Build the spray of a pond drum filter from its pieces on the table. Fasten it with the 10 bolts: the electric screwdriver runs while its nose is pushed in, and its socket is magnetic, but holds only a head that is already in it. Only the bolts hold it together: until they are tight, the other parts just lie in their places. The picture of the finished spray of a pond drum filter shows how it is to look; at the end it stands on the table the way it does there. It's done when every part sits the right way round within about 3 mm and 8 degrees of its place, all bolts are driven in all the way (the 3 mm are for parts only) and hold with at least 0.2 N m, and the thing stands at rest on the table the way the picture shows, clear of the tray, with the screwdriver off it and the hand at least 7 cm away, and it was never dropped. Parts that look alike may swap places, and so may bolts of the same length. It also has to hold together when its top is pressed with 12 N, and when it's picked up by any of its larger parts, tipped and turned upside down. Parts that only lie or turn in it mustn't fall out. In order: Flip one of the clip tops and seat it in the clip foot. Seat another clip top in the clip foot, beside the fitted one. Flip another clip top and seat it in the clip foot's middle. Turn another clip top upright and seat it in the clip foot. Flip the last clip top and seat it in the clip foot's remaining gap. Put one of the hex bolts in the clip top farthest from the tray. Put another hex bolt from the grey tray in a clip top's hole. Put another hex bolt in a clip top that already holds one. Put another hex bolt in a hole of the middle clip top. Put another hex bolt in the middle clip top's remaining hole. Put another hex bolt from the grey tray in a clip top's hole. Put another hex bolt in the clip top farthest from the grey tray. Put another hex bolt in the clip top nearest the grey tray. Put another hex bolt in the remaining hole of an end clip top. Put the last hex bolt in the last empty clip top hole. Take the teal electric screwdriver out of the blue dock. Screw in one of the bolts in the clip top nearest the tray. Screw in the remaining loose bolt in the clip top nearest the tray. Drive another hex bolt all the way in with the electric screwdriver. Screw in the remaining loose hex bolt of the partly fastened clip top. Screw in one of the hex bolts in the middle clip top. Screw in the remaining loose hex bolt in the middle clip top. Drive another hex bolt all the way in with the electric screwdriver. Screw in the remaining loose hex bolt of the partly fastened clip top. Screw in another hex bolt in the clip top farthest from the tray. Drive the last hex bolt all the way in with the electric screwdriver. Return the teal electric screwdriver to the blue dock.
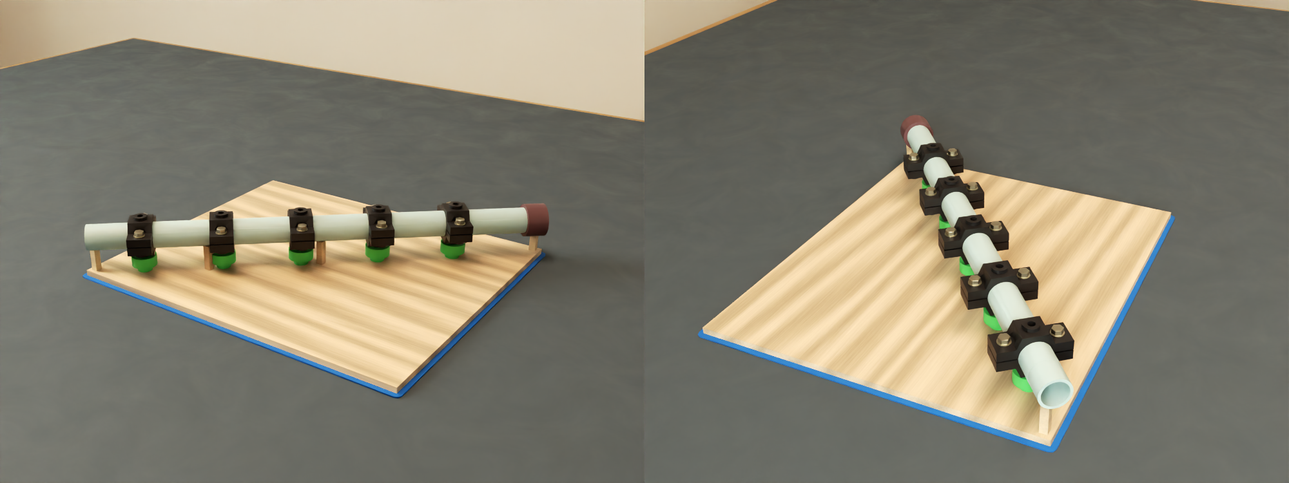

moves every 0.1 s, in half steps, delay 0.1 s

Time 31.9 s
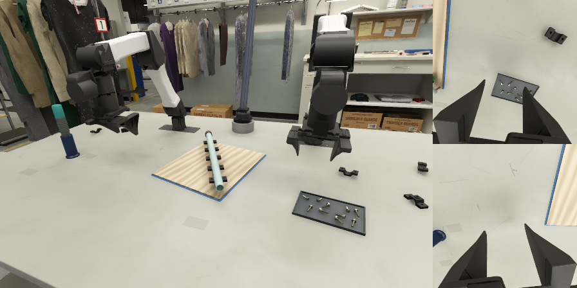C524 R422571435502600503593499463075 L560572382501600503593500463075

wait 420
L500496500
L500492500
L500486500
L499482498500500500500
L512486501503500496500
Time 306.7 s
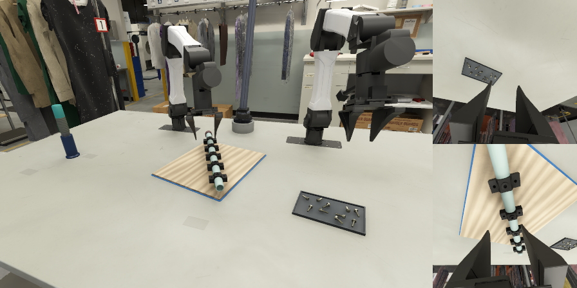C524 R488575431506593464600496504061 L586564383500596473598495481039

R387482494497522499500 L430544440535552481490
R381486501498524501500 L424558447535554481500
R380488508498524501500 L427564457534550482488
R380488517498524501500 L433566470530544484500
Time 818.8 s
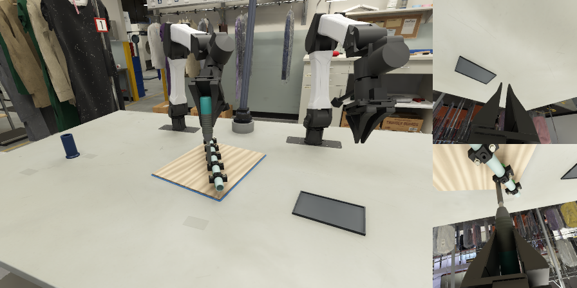C524 R493553403483561422596491472030 L591568389501592462600498498012

hold
hold
hold
hold
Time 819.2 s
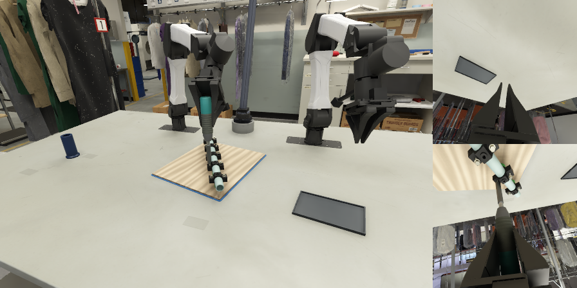C524 R493553403483561422596491472030 L591568389501592462600498498012

hold
hold
hold
hold
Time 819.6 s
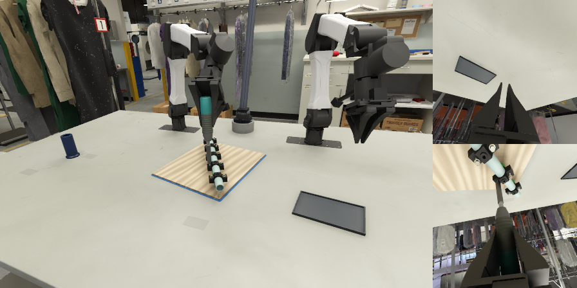C524 R493553403483561422596491472030 L591568389501592462600498498012

hold
hold
hold
hold
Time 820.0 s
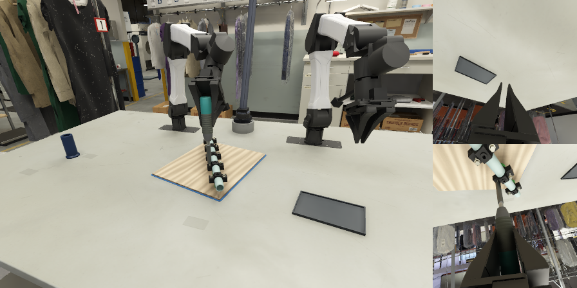C524 R493553403483561422596491472030 L591568389501592462600498498012

hold
hold
hold
hold
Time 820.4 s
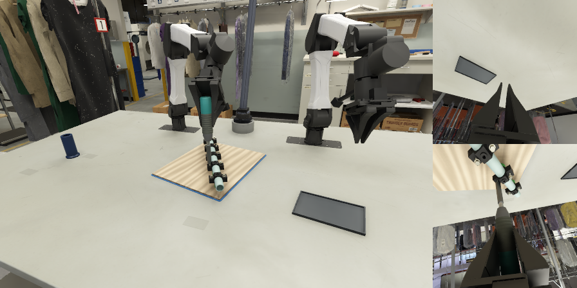C524 R493553403483561422596491472030 L591568389501592462600498498012

hold
hold
hold
hold
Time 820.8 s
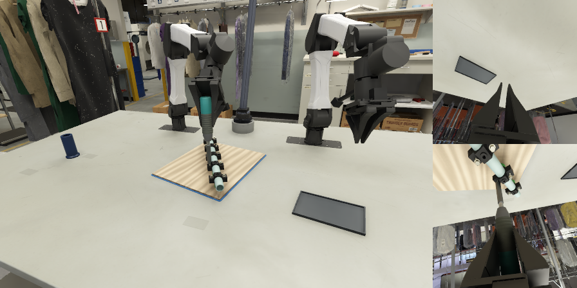C524 R493553403483561422596491472030 L591568389501592462600498498012

hold
hold
hold
hold
hold
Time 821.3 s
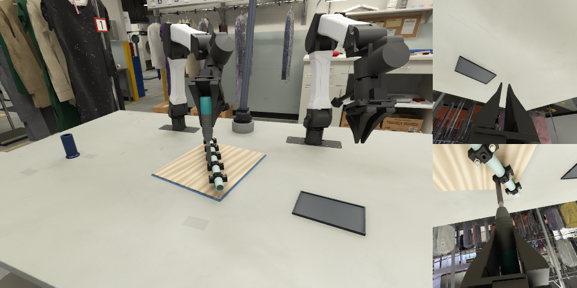C524 R493553403483561422596491472030 L591568389501592462600498498012

hold
hold
R501464484489502494500
R501468479493502494500
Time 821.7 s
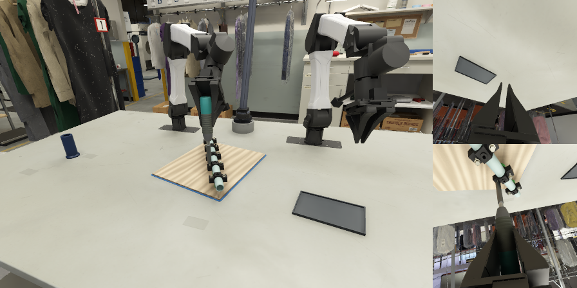C524 R493553403483561422596491472030 L591568389501592462600498498012

R502468477496502495500
R503470474496502495500
R504470476496502495500
R502470477496502495500
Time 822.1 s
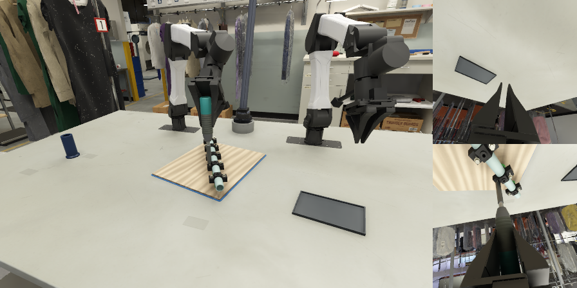C524 R493553401483564425596493472030 L591568389501592462600498498012

R503468479496502495500
R503468479494502496500
hold
R501470484491502495500
